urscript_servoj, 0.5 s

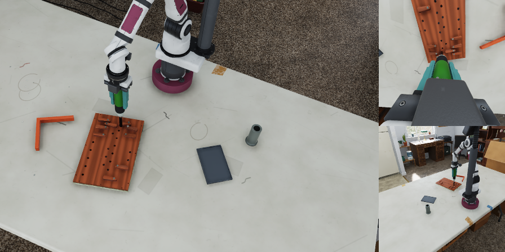R joints 12 15 116 -15 57 -27, 330 -69 169, 0 0 -100, 1 -100 0, 34. Camera 1062 356 1255, -56 -13 -82, -37 92 11
servoj([0.2073, 0.2544, 2.0316, -0.2629, 0.9940, -0.4792])
rq_move(147)

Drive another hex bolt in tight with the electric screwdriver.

servoj([0.2074, 0.2632, 2.0385, -0.2576, 0.9751, -0.4729])
rq_move(254)
